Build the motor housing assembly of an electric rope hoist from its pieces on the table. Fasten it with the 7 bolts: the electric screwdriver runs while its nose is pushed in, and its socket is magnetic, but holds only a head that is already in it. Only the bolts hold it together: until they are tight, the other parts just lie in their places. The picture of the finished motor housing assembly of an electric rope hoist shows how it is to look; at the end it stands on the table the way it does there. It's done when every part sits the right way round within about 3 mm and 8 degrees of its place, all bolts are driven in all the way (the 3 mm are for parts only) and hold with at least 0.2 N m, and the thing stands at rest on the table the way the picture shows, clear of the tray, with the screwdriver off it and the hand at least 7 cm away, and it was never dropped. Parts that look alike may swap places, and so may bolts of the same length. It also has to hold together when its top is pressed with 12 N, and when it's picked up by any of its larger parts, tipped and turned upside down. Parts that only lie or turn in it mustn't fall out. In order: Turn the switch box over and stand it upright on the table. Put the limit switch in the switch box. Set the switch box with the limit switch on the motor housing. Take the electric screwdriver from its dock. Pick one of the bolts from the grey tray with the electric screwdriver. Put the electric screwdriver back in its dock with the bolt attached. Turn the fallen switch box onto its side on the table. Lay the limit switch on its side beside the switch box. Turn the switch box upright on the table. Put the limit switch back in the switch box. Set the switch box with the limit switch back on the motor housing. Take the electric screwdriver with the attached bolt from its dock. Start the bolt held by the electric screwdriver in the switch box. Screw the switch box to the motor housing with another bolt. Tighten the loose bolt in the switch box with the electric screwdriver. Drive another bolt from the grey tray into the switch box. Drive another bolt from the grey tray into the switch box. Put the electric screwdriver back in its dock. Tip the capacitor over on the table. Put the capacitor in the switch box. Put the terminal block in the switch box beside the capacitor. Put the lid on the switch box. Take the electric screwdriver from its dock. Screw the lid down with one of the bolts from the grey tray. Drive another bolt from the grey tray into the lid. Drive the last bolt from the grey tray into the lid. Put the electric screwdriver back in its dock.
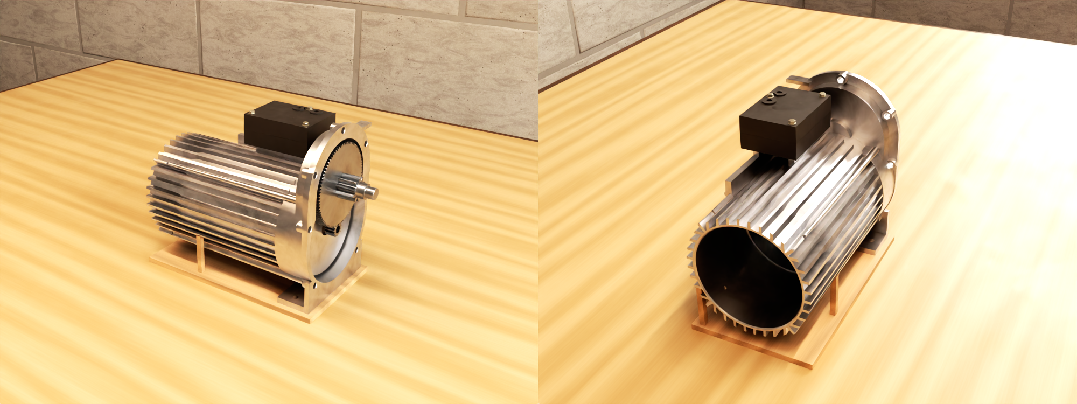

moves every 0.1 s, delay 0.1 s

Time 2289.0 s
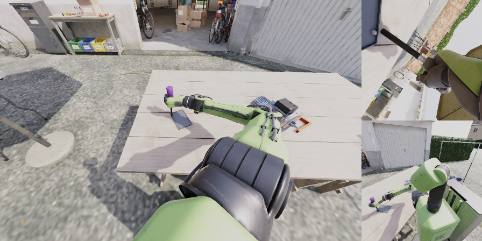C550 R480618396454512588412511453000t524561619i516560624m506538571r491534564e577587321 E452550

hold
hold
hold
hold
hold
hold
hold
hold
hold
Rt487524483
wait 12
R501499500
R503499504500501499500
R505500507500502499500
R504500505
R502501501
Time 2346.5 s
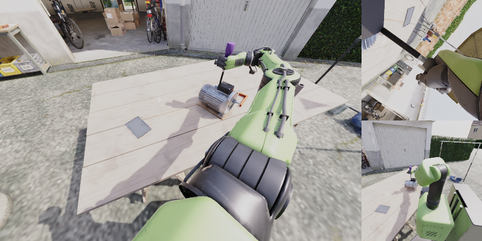C550 R550575421436511576425511435000t526562619i517554622m506538571r491534564e575556333 E452550

R500505501500501500500
R500506502
hold
hold
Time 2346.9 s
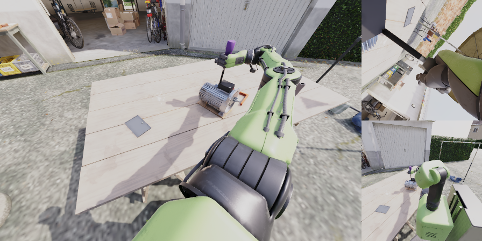C550 R550574421437511577424511436000t526562619i517555622m506538571r491534564e575555333 E452550

R500504501
hold
hold
hold
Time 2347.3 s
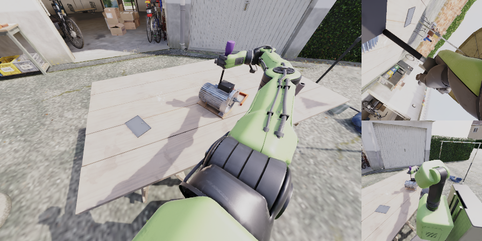C550 R550574421437512577424511436000t526562619i517554622m506538571r491534564e575556333 E452550

R500501500
R500498500
R500498500501500501500
R500498499
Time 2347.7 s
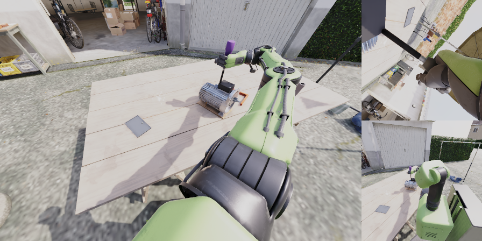C550 R550573421437512576424511436000t526562619i517554622m506538571r491534564e575555333 E452550

hold
hold
hold
hold
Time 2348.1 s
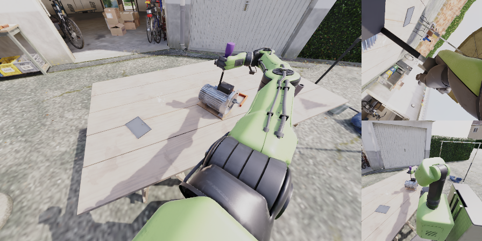C550 R550576421436511576424511436000t526562619i517554622m506538571r491534564e575557333 E452550

hold
hold
hold
hold
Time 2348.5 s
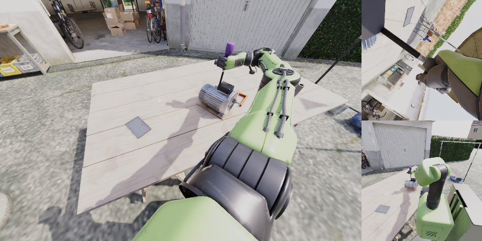C550 R550576421436511576424511436000t526562618i517554622m506538571r491534564e575556333 E452550

hold
hold
hold
hold
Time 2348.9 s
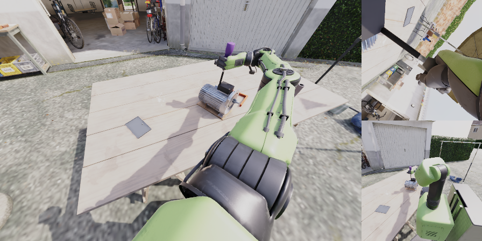C550 R550575421436511576424511436000t526562618i517554622m506538571r491534564e575557333 E452550

hold
hold
hold
hold
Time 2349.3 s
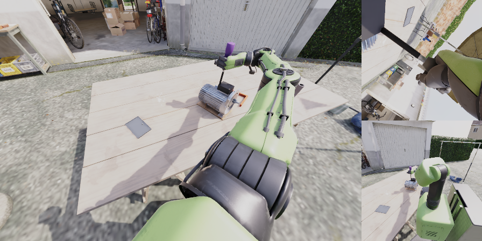C550 R550576421436511576424511436000t526562618i517554622m506538571r491534564e575557333 E452550

hold
hold
hold
hold
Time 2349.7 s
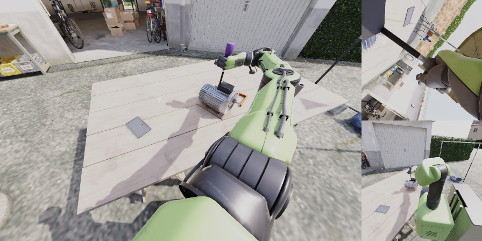C550 R550576421436511576424511436000t526562618i517554622m506538571r491534564e575557333 E452550

hold
hold
hold
hold
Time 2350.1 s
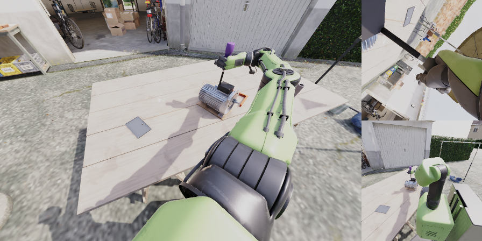C550 R550576421436511576424511436000t526562618i517554622m506538571r491534564e575557333 E452550

hold
hold
hold
hold
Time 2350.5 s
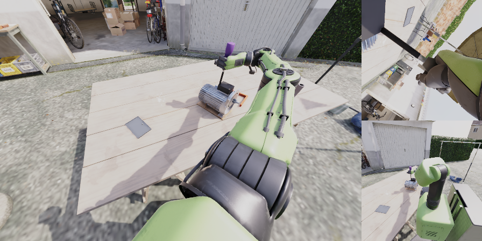C550 R550576421436511576424511436000t526562618i517554622m506538571r491534564e575557333 E452550

hold
hold
hold
R499501500
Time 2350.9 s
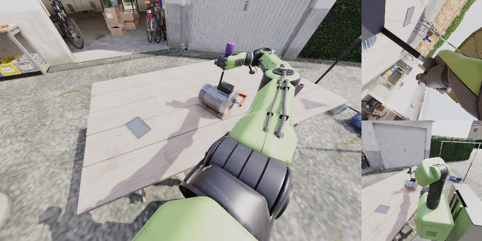C550 R550576421436511576424511436000t526562618i517554622m506538571r491534564e575557333 E452550

R499502501
R499505501
R499507501
R500506501
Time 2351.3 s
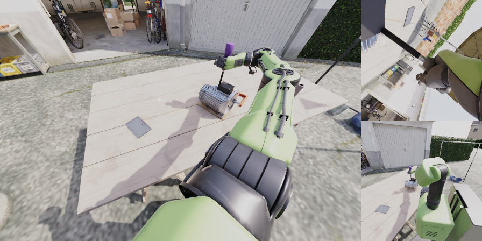C550 R550576421437511577424511436000t526562618i517554622m506538571r491534564e575557333 E452550

R500505501
hold
R500504502501501501500
hold
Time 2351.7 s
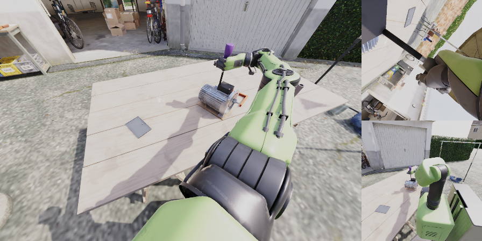C550 R550577421437512577424512436000t526562619i517554622m506538571r491534564e575557333 E452550

hold
R501504501
hold
hold
